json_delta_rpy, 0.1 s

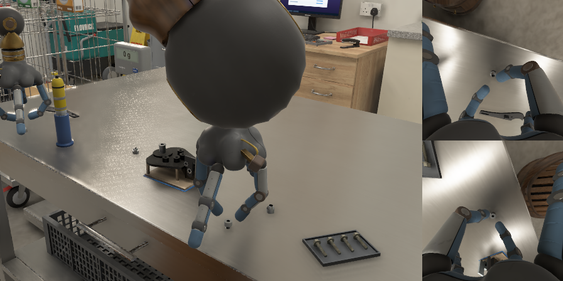R 453 -313 41, -1 0 -100, -26 97 0, 25, tips 0 -23 179, 146 0 157, 0 22 179, -146 0 157. L 466 469 39, 0 0 -100, -86 50 0, 27, tips 0 24 163, 146 0 158, 0 -23 162, -146 0 157. Base. Camera -151 -767 488, 71 59 -37, 64 -77 1

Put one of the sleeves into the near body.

{"right": {"position": {"x": 0.1, "y": 0.7, "z": -4.4}}, "left": {"position": {"x": 0.0, "y": -0.1, "z": -0.4}}}
